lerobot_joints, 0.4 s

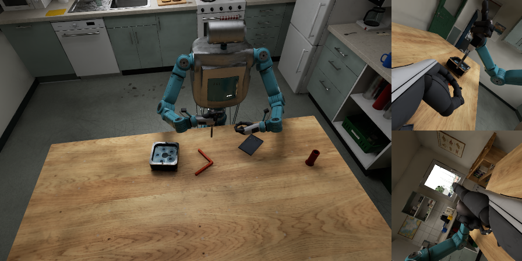R joints 41 30 -19 97 130 -69 40, 452 -90 1096, -62 73 29, 73 67 -11, 0, tips 67 95 79, 21 31 71, 5 32 62. L joints 43 21 -30 86 104 -78 13, 440 21 931, -72 -64 -28, -67 74 5, 0, tips 17 -41 106, 19 -53 108, 6 -45 63. Torso joints 251. Base. Camera 1314 -293 1902, -66 6 -75, 12 99 -3
{"right_j1.pos": 41.5, "right_j2.pos": 29.7, "right_j3.pos": -19.4, "right_j4.pos": 96.6, "right_j5.pos": 130.0, "right_j6.pos": -68.6, "right_j7.pos": 39.7, "right_grip.pos": 0, "right_thumb_x.pos": 67.0, "right_thumb_y.pos": 95.2, "right_thumb_z.pos": 78.5, "right_index_x.pos": 20.7, "right_index_y.pos": 31.4, "right_index_z.pos": 70.7, "right_middle_x.pos": 4.8, "right_middle_y.pos": 32.2, "right_middle_z.pos": 61.8, "left_j1.pos": 43.5, "left_j2.pos": 21.3, "left_j3.pos": -29.8, "left_j4.pos": 86.3, "left_j5.pos": 104.5, "left_j6.pos": -78.4, "left_j7.pos": 12.6, "left_grip.pos": 0, "left_thumb_x.pos": 17.5, "left_thumb_y.pos": -41.2, "left_thumb_z.pos": 106.1, "left_index_x.pos": 18.9, "left_index_y.pos": -53.2, "left_index_z.pos": 107.8, "left_middle_x.pos": 6.3, "left_middle_y.pos": -44.7, "left_middle_z.pos": 63.2, "t1.pos": 251.2, "forward.pos": 0.0, "left.pos": 0.0, "turn_left.pos": 0.0}

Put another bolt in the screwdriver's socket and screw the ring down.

{"right_j1.pos": 48.7, "right_j2.pos": 24.3, "right_j3.pos": -25.0, "right_j4.pos": 96.4, "right_j5.pos": 126.7, "right_j6.pos": -65.9, "right_j7.pos": 44.8, "right_grip.pos": 0, "right_thumb_x.pos": 63.8, "right_thumb_y.pos": 95.9, "right_thumb_z.pos": 79.5, "right_index_x.pos": 21.9, "right_index_y.pos": 32.5, "right_index_z.pos": 65.7, "right_middle_x.pos": 5.6, "right_middle_y.pos": 34.7, "right_middle_z.pos": 57.3, "left_j1.pos": 38.1, "left_j2.pos": 15.2, "left_j3.pos": -25.0, "left_j4.pos": 77.3, "left_j5.pos": 111.6, "left_j6.pos": -74.9, "left_j7.pos": 8.3, "left_grip.pos": 0, "left_thumb_x.pos": 21.2, "left_thumb_y.pos": -57.2, "left_thumb_z.pos": 96.0, "left_index_x.pos": 22.9, "left_index_y.pos": -37.5, "left_index_z.pos": 96.4, "left_middle_x.pos": 6.3, "left_middle_y.pos": -44.8, "left_middle_z.pos": 63.1, "t1.pos": 251.3, "forward.pos": 0.0, "left.pos": 0.0, "turn_left.pos": 0.0}
